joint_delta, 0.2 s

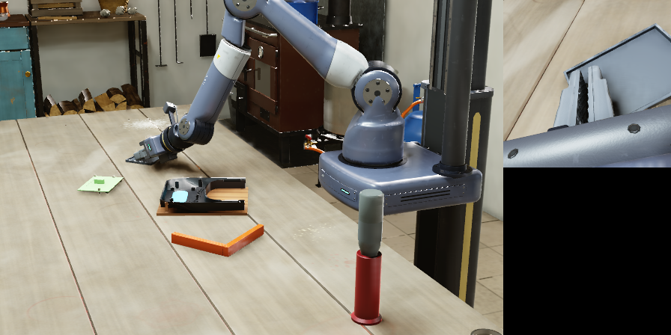R joints 25 60 93 -132 43 -21, 545 -351 19, 45 -77 -46, -87 -50 -2, 6. Torso joints 430. Base. Camera 966 1583 604, -34 -89 -30, -94 35 -1

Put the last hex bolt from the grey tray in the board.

R500493501505496494498
